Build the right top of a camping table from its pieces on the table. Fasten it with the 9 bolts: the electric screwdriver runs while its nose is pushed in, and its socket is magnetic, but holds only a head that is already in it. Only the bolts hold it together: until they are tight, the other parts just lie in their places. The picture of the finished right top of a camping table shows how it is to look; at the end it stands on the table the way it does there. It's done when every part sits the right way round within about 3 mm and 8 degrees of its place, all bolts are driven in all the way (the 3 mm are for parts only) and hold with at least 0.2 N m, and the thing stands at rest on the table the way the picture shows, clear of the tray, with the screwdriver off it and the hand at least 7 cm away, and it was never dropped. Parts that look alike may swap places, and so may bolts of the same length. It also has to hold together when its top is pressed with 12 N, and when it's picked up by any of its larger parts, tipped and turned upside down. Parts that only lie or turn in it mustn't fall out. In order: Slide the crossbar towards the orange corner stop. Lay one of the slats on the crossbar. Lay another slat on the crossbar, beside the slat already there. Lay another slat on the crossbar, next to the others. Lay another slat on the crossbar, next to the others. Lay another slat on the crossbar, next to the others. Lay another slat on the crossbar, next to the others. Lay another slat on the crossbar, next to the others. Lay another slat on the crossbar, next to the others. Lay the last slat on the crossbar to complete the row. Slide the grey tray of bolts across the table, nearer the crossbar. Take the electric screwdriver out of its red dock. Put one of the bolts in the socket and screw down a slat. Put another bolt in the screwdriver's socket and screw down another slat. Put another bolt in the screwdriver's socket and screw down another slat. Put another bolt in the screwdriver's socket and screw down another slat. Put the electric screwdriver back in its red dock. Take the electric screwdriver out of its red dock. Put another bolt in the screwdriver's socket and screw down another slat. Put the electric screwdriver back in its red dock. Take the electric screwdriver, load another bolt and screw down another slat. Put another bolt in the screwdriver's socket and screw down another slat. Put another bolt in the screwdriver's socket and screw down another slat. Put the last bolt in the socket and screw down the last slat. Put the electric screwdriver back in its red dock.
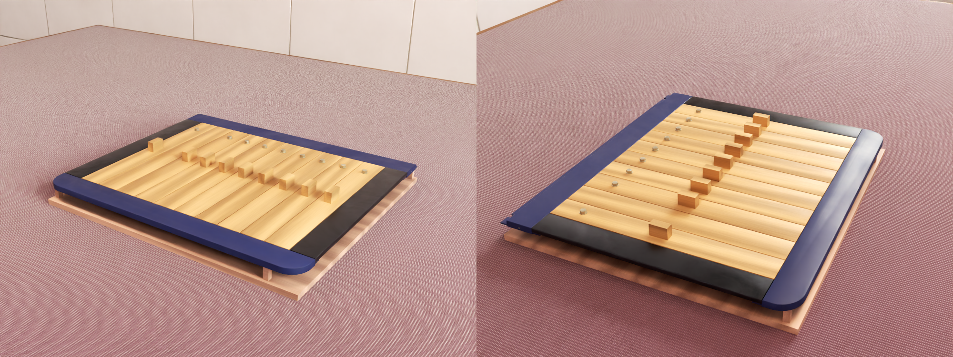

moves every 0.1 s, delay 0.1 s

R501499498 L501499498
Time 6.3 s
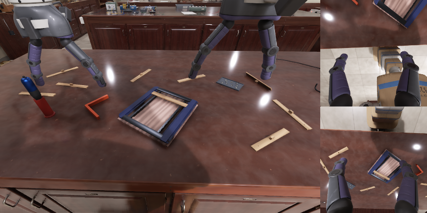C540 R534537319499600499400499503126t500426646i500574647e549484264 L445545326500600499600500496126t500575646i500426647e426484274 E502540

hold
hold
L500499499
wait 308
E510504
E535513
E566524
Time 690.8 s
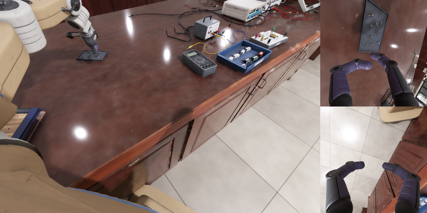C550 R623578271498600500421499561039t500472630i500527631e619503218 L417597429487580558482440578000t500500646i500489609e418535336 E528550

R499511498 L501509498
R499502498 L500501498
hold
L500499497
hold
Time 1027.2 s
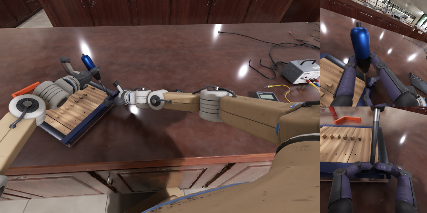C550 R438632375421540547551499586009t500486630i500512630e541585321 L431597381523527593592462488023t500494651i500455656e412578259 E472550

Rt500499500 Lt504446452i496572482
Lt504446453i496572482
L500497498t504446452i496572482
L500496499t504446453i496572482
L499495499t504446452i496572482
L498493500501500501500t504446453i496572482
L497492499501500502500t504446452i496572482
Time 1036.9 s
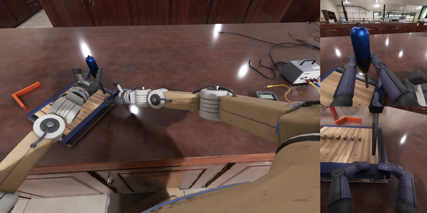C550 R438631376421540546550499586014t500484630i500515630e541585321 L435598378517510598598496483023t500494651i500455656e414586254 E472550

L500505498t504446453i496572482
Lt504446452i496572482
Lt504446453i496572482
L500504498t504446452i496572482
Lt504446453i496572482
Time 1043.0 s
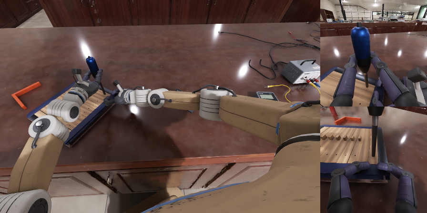C550 R438631376421540546550499586014t500484630i500515630e541585321 L435598377519511598598496481023t500495651i500456656e429592253 E472550

R501495498 Lt504445451i496571482
Lt504445452i496571482
L500497499t504445451i496571482
Lt504445452i496571482
Lt504445451i496571482
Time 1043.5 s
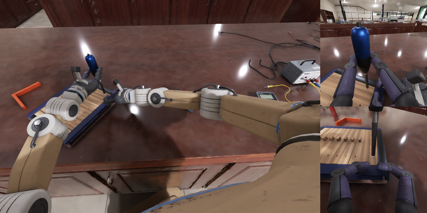C550 R438630376421540546550499586014t500484630i500515630e542585321 L435596377519510598598496481023t500495651i500456656e429591254 E472550

Lt504445452i496571482
Lt504445451i496571482
Lt504445452i496571482
Lt504445451i496571482
Lt504445452i496571482
Lt504445451i496571482
Lt504445452i496571482
Lt504445451i496571482
Lt504445452i496571482
Lt504445451i496571482
Lt504445452i496571482
Lt504445451i496571482
Lt504445452i496571482
Lt504445451i496571482
Lt504445452i496571482
Lt504445451i496571482
Lt504445452i496571482
Lt504445451i496571482
Lt504445452i496571482
Lt504445451i496571482
Lt504445452i496571482
Lt504445451i496571482
Lt504445452i496571482
Lt504445451i496571482
Lt504445452i496571482
Lt504445451i496571482
Lt504445452i496571482
Lt504445451i496571482
Lt504445452i496571482
Lt504445451i496571482
Lt504445452i496571482
Lt504445451i496571482
Lt504445452i496571482
Lt504445451i496571482
Lt504445452i496571482
Lt504445451i496571482
Lt504445452i496571482
Lt504445451i496571482
Lt504445452i496571482
Lt504445451i496571482
Lt504445452i496571482
Lt504445451i496571482
Lt504445452i496571482
Lt504445451i496571482
Lt504445452i496571482
Lt504445451i496571482
Lt504445452i496571482
Lt504445451i496571482
Lt504445452i496571482
Lt504445451i496571482
Lt504445452i496571482
Lt504445451i496571482
Lt504445452i496571482
Lt504445451i496571482
Lt504445452i496571482
Lt504445451i496571482
Lt504445452i496571482
Lt504445451i496571482
Lt504445452i496571482
Lt504445451i496571482
Lt504445452i496571482
Lt504445451i496571482
R501496498 L500495498t504445452i496571482
R502493498 L500492498t504445451i496571482
R506489497501499500500 L500488498t504445452i496571482
R510485495503498498500t500501500i500499500 L500483496t504445451i496571482
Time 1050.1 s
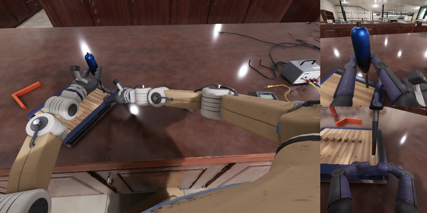C550 R438629375421540546550499587014t500484630i500515630e543585322 L435595377519510598598496481023t500495651i500456656e429591254 E472550

R515485495506495496500 L499479492t504445452i496571482
R520486496511491493500t500501500 L497478487t504445451i496571482
R528489498517485488500 L495479481t504445452i496571482
R534493498522479484500 L494480475t504445451i496571482
R538498499525476481500e530472517 L494482470t504445452i496571482
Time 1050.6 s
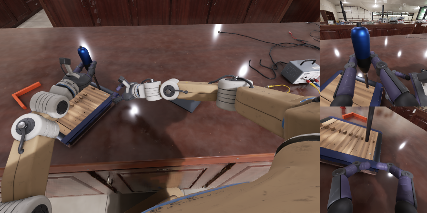C550 R451623374419543540529470591012t500485630i500514630e559578328 L433584370519511598598496481023t500495651i500456656e428596249 E472550

R539500501528474480500 L493483467500500501500t505445451i496571482
R540500502529472479500 L493483466t504445452i496571482
R540500501528472479500 L494484467501500501500t505445451i496571482
R541499501527472479500 L495486472501500501500t504445452i496571482
R541500501526471479500 L495488477t505445451i496571482
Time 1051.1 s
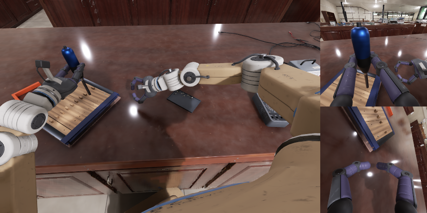C550 R469623374421555527477432569012t500485630i500514630e570567333 L430577355518511598598497482023t500495651i500456656e427601242 E472550

R540500502525471479500 L497491484500500500500t504445452i496571482
R539500502524471480500 L498494489t505445451i496571482
R538500502523471480500e507472504 Lt504445452i496571482
R537500501521470480500 Lt505445451i496571482
R537499502521469480500 Lt505445452i496571482
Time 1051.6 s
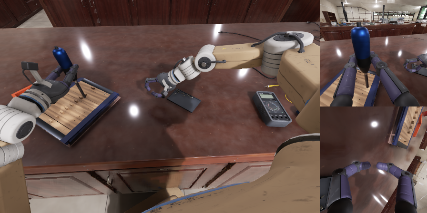C550 R492624375434574516426433506012t500485630i500514630e580549335 L429574350518511598598497482023t500495651i500456656e426603239 E472550

R538499502521467479500 Lt505445451i496571482
R540499501520465478500 Lt505445452i496571482
R540499501518464477500 Lt505445451i496571482
R540500502515462477500 Lt505445452i496571482
R541500502513461477500 Lt505445451i496571482
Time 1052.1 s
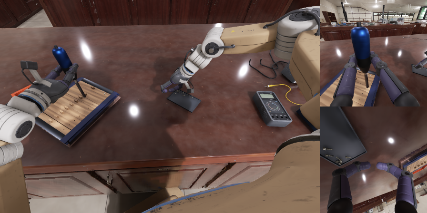C550 R512625376458590509426471440012t500485630i500514630e580538335 L429574350518511598598497482023t500495651i500456656e426603239 E472550

R543500502511459477500 Lt505445452i496571482
R544500501508459477500e483490503 Lt505445451i496571482
R541501501504459478500e481498504 Lt505445452i496571482
R536503500502463481500e480503504 Lt505445451i496571482e497497499
R529505500500470484500 Lt505445452i496571482
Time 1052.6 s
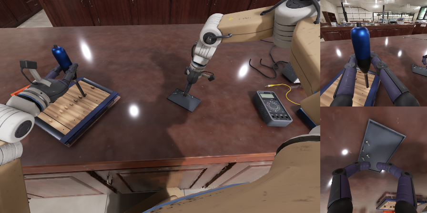C550 R533625377487599502475499403012t500485630i500514630e576532336 L429573349518511598598497482023t500495651i500456656e426602239 E472550

R520507499499478488500e481505504 Lt505445451i496571482
R513513498499486492500 Lt505445452i496571482e499499500
R506510499500492496500e490512502 Lt505445451i496571482
R502507500 Lt505445452i496571482e500493498
R503508497 Lt505445451i496571482
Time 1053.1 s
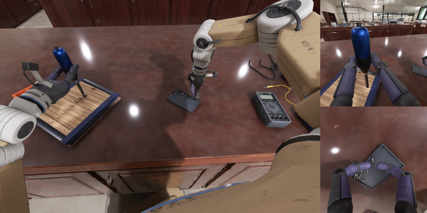C550 R541634377501600499505499400012t500485630i500514630e570538337 L429575350518511598598497482023t500495651i500456656e426604239 E472550

R500503498 Lt505445452i496571482
Lt505445451i496571482
Lt505445452i496571482
Lt505445451i496571482
Lt505445452i496571482
Lt505445451i496571482
Lt505445452i496571482
Lt505445451i496571482
Lt505445452i496571482
Lt505445451i496571482
Lt505445452i496571482
Lt505445451i496571482
Lt505445452i496571482
Lt505445451i496571482
Lt505445452i496571482
Lt505445451i496571482
Lt505445452i496571482
Lt505445451i496571482
Lt505445452i496571482
Lt505445451i496571482
Lt505445452i496571482
Lt505445451i496571482
Lt505445452i496571482
R500499499500499500500 Lt505445451i496571482
R500500500500496500500 Lt505445452i496571482
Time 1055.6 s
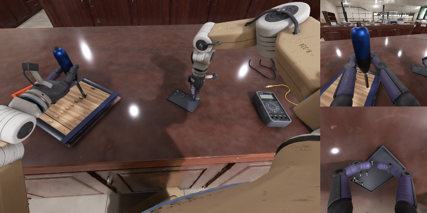C550 R541634377502600500504500400012t500485630i500514630e570540338 L429574350518511598598497482023t500495651i500456656e426603239 E472550

R500502500500493500500 Lt505445451i496571482
R500505500500491500500 Lt505445452i496571482
R499505501500492500500 Lt505445451i496571482
R499503500 Lt505445452i496571482
R500501499 Lt505445451i496571482
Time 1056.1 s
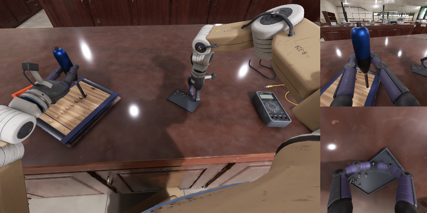C550 R541637378502600499516499401012t500485630i500514630e568541338 L429574350518511598598497482023t500495651i500456656e426603239 E472550

Lt505445452i496571482
Lt505445451i496571482
Rt500502500i500498500 Lt505445452i496571482
Rt500505500i500495500 Lt505445451i496571482
Lt505445452i496571482
R500498498500499500500t500504500i500495500 Lt505445451i496571482
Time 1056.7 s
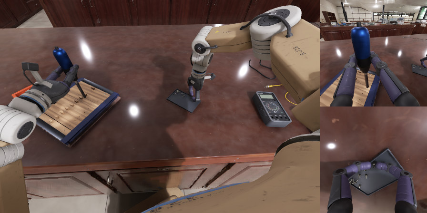C550 R541638378502600499517499401008t500487630i500512630e567542338 L429574350518511598598497482023t500495651i500456656e426603239 E472550

Rt500504500i500495500 Lt505445452i496571482
Ri500495500 Lt505445451i496571482
Rt500500499i500498498 Lt505445452i496571482
Rt500500498i500497497 Lt505445451i496571482
Ri500497497 Lt505445452i496571482
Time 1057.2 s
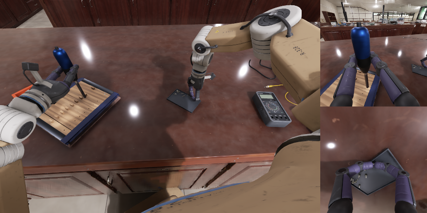C550 R541637378502600499517499402001t500491631i500508632e567542338 L429574350518511598598497482023t500495651i500456656e426603239 E472550

Rt500503499i500496499 Lt505445451i496571482
Lt505445452i496571482
Ri500497499 Lt505445451i496571482
Lt505445452i496571482
Lt505445451i496571482
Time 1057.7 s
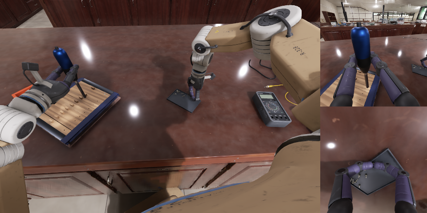C550 R541637378502600499517499402000t500490630i500507631e567542338 L429574350518511598598497482023t500495651i500456656e426603239 E472550

Lt505445452i496571482
R500499496 Lt505445451i496571482
R499499494 Lt505445452i496571482
R498499491 Lt505445451i496571482
R497499489 Lt505445452i496571482
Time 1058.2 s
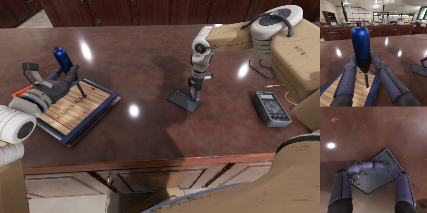C550 R541637377502600499517499402000t500490630i500508631e569541338 L429574350518511598598497482023t500495651i500456656e426603239 E472550

R497499488 Lt505445451i496571482
R497499488 Lt505445452i496571482
R497499488500501500500 Lt505445451i496571482
R497499489 Lt505445452i496571482
R498500491 Lt505445451i496571482
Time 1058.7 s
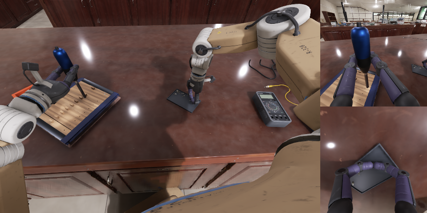C550 R539637372502600500517499401000t500491630i500506630e571541337 L429574350518511598598497482023t500495651i500456656e426603239 E472550

Lt505445452i496571482
Rt500499499i500501500 Lt505445451i496571482
Rt500496500i500506502 Lt505445452i496571482
R499499498t500493500i500509502 Lt505445451i496571482
Ri500510503 Lt505445452i496571482
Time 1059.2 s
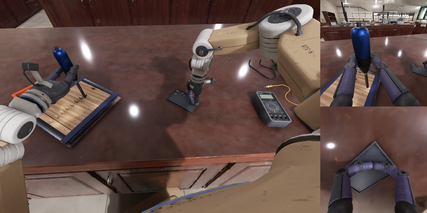C550 R539638371502600499517499401002t500489630i500507628e572541337 L429574350518511598598497482023t500495651i500456656e426603239 E472550

Ri500509502 Lt505445451i496571482
Ri500504501 Lt505445452i496571482
Ri500501500 Lt505445451i496571482
Ri500499500 Lt505445452i496571482
Lt505445451i496571482
Lt505445452i496571482
R499495498 Lt505445451i496571482
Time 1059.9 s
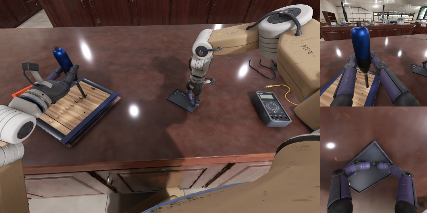C550 R539638371502600499517499401015t500484630i500515631e572541337 L429574350518511598598497482023t500495651i500456656e426603239 E472550

R499493498 Lt505445452i496571482
R497493498 Lt505445451i496571482
R497494498 Lt505445452i496571482
R498495498 Lt505445451i496571482
Lt505445452i496571482
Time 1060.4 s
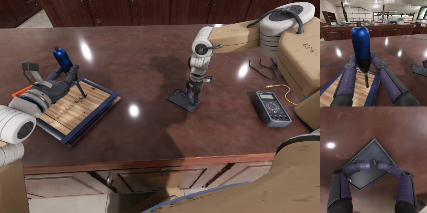C550 R538636370502600499517499401015t500484630i500515631e572540337 L429574350518511598598497482023t500495651i500456656e426603239 E472550

Lt505445451i496571482
Lt505445452i496571482
Lt505445451i496571482
Lt505445452i496571482
Lt505445451i496571482
Lt505445452i496571482
Lt505445451i496571482
Lt505445452i496571482
Lt505445451i496571482
Lt505445452i495571482
Lt505445451i495571482
Lt505445452i495571482
Lt505445451i495571482
Lt505445452i495571482
Lt505445451i495571482
Lt505445452i495571482
Lt505445451i495571482
Lt505445452i495571482
Lt505445451i495571482
Lt505445452i495571482
Lt505445451i495571482
Lt505445452i495571482
Lt505445451i495571482
Lt505445452i495571482
Lt505445451i495571482
Lt505445452i495571482
Lt505445451i495571482
Lt505445452i495571482
Lt505445451i495571482
Lt505445452i495571482
R500498498500497500500 Lt505445451i495571482
R500499498500494500500 Lt505445452i495571482
R500499498501489501500 Lt505445451i495571482
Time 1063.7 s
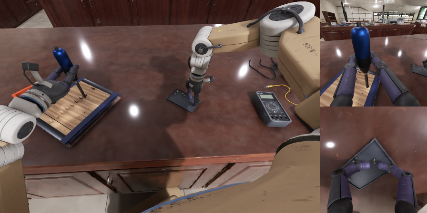C550 R538635370502600499519499402015t500484630i500515631e572540337 L429574350518511598598497482023t500495651i500456656e426603239 E472550

R500500498501485501500 Lt505445452i495571482
R500500498500486500500 Lt505445451i495571482
R500500497500489500500 Lt505445452i495571482
R500499498500493500500 L499498498t505445451i495571482
Lt505445452i495571482
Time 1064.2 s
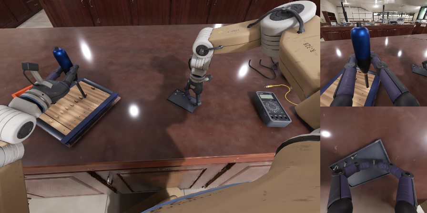C550 R538636370501600500540500408015t500484630i500515631e572539337 L429575350518511598598497482023t500495651i500456656e426603239 E472550

Lt505445451i495571482
R500498498 Lt505445452i495571482
Lt505445451i495571482
Lt505445452i495571482
R500498498 Lt505445451i495571482
Lt505445452i495571482
R500498498 Lt505445451i495571482
R500499497 Lt505445452i495571482
R500501497 Lt505445451i495571482
R500502498 Lt505445452i495571482
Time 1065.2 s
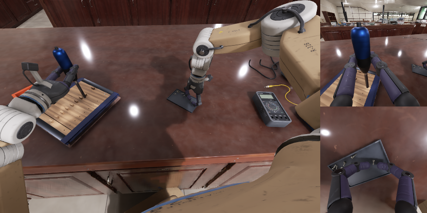C550 R538636370501600500541499409015t500484630i500515631e572539337 L429574350518511598598497482023t500495651i500456656e425603239 E472550

R500502499 Lt505445451i495571482
R500501499 Lt505445452i495571482
Lt505445451i495571482
R499500498 Lt505445452i495571482
R499500498 Lt505445451i495571482
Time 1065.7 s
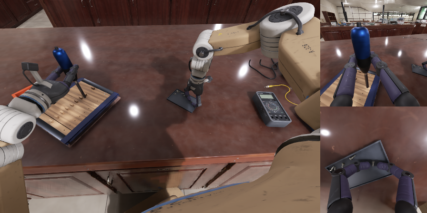C550 R538638370501600500541499409015t500484630i500515631e572540337 L429574350518511598598497482023t500495651i500456656e425603239 E472550

R500500498 Lt505445452i495571482
R500500499 Lt505445451i495571482
R500500499 Lt505445452i495571482
R500500499 Lt505445451i495571482
R500498499 Lt505445452i495571482
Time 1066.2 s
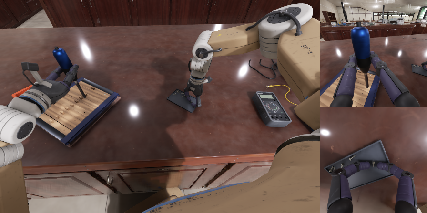C550 R538639370501600500541499409014t500484630i500515630e572541337 L429574350518511598598497482023t500495651i500456656e426603239 E472550

Lt505445451i495571482
Lt505445452i495571482
Lt505445451i495571482
Lt505445452i495571482
Lt505445451i495571482
Lt505445452i495571482
Lt505445451i495571482
Lt505445452i495571482
Lt505445451i495571482
R500499498 Lt505445452i495571482
R500501498 Lt505445451i495571482
R500503498 Lt505445452i495571482
R500504498t500503499i500494498 Lt505445451i495571482
R500504498t500507497i500489495 Lt505445452i495571482
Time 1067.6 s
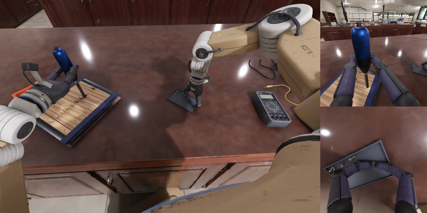C550 R538639370501600500541499409013t500485629i500515629e572541338 L429574350518511598598497482023t500495651i500456656e426603239 E472550

R500504499t500509496i500485493 Lt505445451i495571482
R500504499501500499500t500507497 Lt505445452i495571482
Rt500504501i500494499 Lt505445451i495571482
R501503497t500501502i500497501 Lt505445452i495571482
R501504497t500500502i500499501 Lt505445451i495571482
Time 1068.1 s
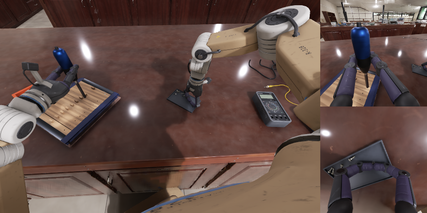C550 R538640370502600501541500409000t500491625i500506626e571541338 L429574350518511598598497482023t500495651i500456656e426603239 E472550

R501505498t500499503i500501502 Lt505445452i495571482
Rt500498503i500502503 Lt505445451i495571482
Lt505445452i495571482
R501505497t500500502i500499501 Lt505445451i495571482
Rt500501501i500497500 Lt505445452i495571482
Rt500504500i500493498 Lt505445451i495571482
Rt500505500i500492497 Lt505445452i495571482
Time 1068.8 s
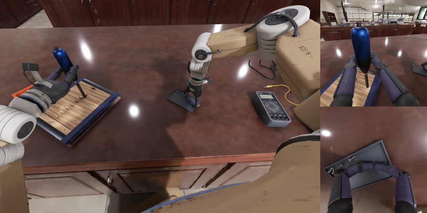C550 R538640370501600501541500409000t500491625i500506626e571541338 L429575350518511598598497482023t500495651i500456656e426603239 E472550

Ri500491497 Lt505445451i495571482
Rt500506499 Lt505445452i495571482
Lt505445451i495571482
Ri500490496 Lt505445452i495571482
Lt505445451i495571482
Lt505445452i495571482
Lt505445451i495571482
Lt505445452i495571482
Re504525498 Lt505445451i495571482
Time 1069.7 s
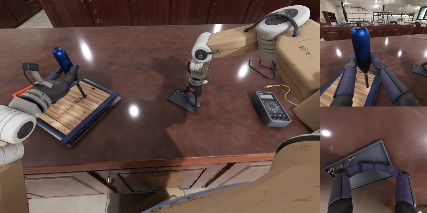C550 R538640370501600501541500409000t500492626i500506626e571541338 L429575350518511598598497482023t500495651i500456656e426603239 E472550

Rt500508498i500487494 Lt505445452i495571482
R502505497t500511494i500482489 Lt505445451i495571482
R502504497t500512494i500481488 Lt505445452i495571482
R502502498t500513494 Lt505445451i495571482
R502501497 Lt505445452i495571482
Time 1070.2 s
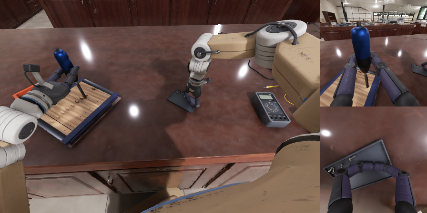C550 R538641370502600501541500409000t500492626i500506626e573548337 L429576350518511598598497482023t500495651i500456656e426604239 E472550

R502501497t500513493i500480487 Lt505445451i495571482
R502500497i500480486 Lt505445452i495571482
Lt505445451i495571482
Ri500480485 Lt505445452i495571482
Rt500511493i500481487 Lt505445451i495571482
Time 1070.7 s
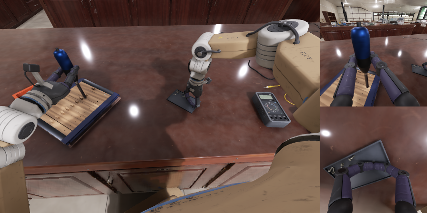C550 R538640370502600501541500409000t500493627i500506628e573547337 L429575350518511598598497482023t500495651i500456656e426604238 E472550

Rt500508495i500484490 Lt505445452i495571482
R500500498t500506497i500487493 Lt505445451i495571482
Rt500504498i500491495 Lt505445452i495571482
Rt500502500i500494497 Lt505445451i495571482
Rt500499501i500498499 Lt505445452i495571482
R500500499i500499500 Lt505445451i495571482
Lt505445452i495571482
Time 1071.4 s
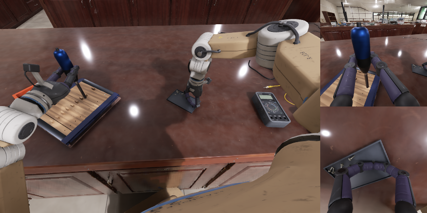C550 R538640370502600501541500409000t500492628i500506628e573547337 L429575350518511598598497482023t500495651i500456656e426604238 E472550

Rt500501501i500498500 Lt505445451i495571482
R500499498t500502500i500497499 Lt505445452i495571482
Ri500496499 Lt505445451i495571482
R500499498t500503499i500495498 Lt505445452i495571482
Rt500504499i500494497 Lt505445451i495571482
Rt500505498i500493496 Lt505445452i495571482
